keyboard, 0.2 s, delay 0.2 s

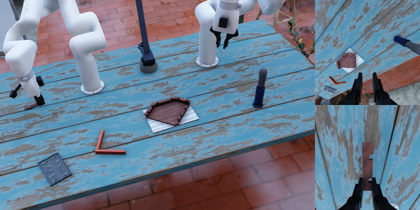R -647 1021 1226, 9 99 6, -35 -3 94, 18. L 224 786 1264, -13 98 -15, 91 5 -41, 21. Camera 1113, -5 67 74, 100 7 0

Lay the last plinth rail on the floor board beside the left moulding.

R> d43 r10 s8 i2 e3 l3 x18 L> a20 f4 s1 k3 q3 j2
